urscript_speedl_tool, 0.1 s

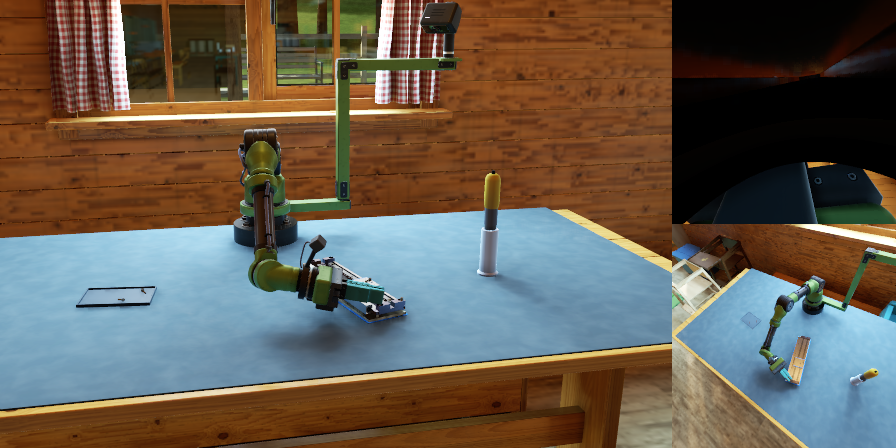R 80 520 1312, 98 18 -4, 3 3 100, 6. Camera 570, 0 28 96, 100 0 0

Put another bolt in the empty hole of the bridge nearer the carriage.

speedl(in_tool([0.000, 0.007, 0.001, 0.00, 0.00, 0.00]), a=5)
rq_move(255)
